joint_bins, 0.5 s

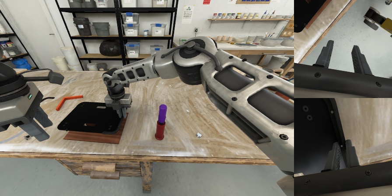R joints 104 -7 -124 60 -59 70 72, 503 37 95, -1 -3 -100, -28 -96 3, 13. L joints 98 61 -78 122 -76 104 -9, 351 235 233, 0 1 -100, -95 -30 0, 39. Torso joints 348. Base. Head -11 37. Camera 125 -17 475, 78 -15 -60, -19 -98 0

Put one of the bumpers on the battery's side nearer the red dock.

128 127 128 128 127 128 129 63 128 128 128 128 128 128 128 91 128 128 128 128 128 128
